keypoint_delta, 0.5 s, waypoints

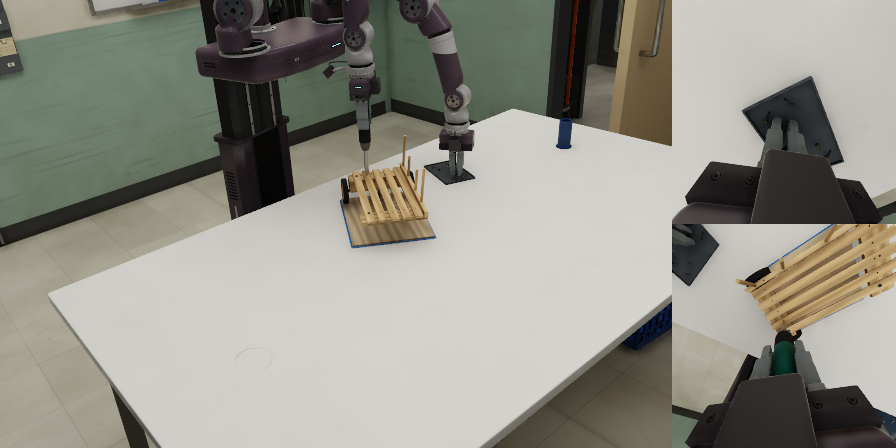R 31 556 1606, 1 100 0, -21 1 -98, 31. L 297 778 1753, 0 100 0, -95 0 32, 10. Base. Camera 794, -4 47 88, 100 8 0

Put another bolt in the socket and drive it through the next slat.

R500504500498499491502499510 L500500500 B500500500
